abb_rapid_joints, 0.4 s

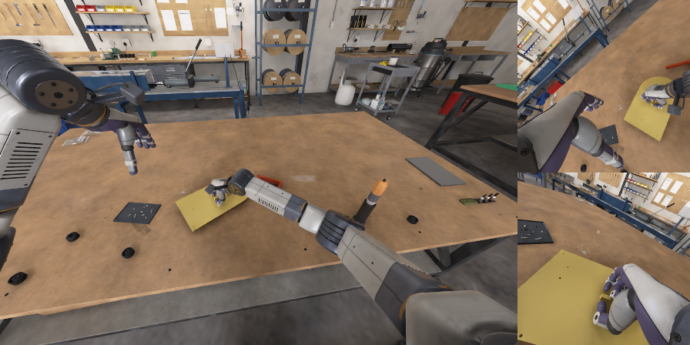R joints 54 9 -62 71 41 -49 35, 648 100 27, 0 32 -95, 90 41 14, 11, tips 17 29 107, 18 65 108, 7 44 74, -10 40 65, -22 40 59. L joints 73 42 -35 112 58 -113 45, 538 229 339, -1 0 -100, -100 0 1, 96, tips 15 12 123, 21 -106 124, 4 -106 125, -13 -107 122, -28 -104 102. Torso joints 627. Base. Head -8 40. Camera 134 -12 589, 76 -11 -64, -14 -99 0
T_ROB_R: MoveAbsJ [54.0,8.5,-62.1,71.1,41.1,-48.9,34.6], vmax, fine, tool0;
T_ROB_R: g_MoveTo 10.6;
T_ROB_R: Set_thumb [17.4,28.6,106.6];
T_ROB_R: Set_index [17.9,64.5,107.6];
T_ROB_R: Set_middle [6.6,43.8,73.6];
T_ROB_R: Set_ring [-10.0,40.1,65.3];
T_ROB_R: Set_little [-21.6,39.6,58.9];
T_ROB_L: MoveAbsJ [73.4,42.0,-35.5,112.3,58.0,-112.7,45.1], vmax, fine, tool0;
T_ROB_L: g_MoveTo 96.0;
T_ROB_L: Set_thumb [15.0,12.0,123.1];
T_ROB_L: Set_index [21.1,-105.7,124.2];
T_ROB_L: Set_middle [4.0,-106.2,125.3];
T_ROB_L: Set_ring [-12.6,-106.9,121.5];
T_ROB_L: Set_little [-28.1,-104.4,102.2];
Set_torso [627.5];
Set_base [0.0,0.0,0.0];
Set_head [-8.2,40.0];

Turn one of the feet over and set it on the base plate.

T_ROB_R: MoveAbsJ [56.4,9.0,-60.7,74.3,42.1,-53.4,35.7], vmax, fine, tool0;
T_ROB_R: g_MoveTo 15.5;
T_ROB_R: Set_thumb [16.9,25.5,106.3];
T_ROB_R: Set_index [16.8,68.7,107.6];
T_ROB_R: Set_middle [6.6,43.8,74.6];
T_ROB_R: Set_ring [-10.0,40.3,65.4];
T_ROB_R: Set_little [-21.4,39.6,59.1];
Set_base [0.0,-0.1,0.0];
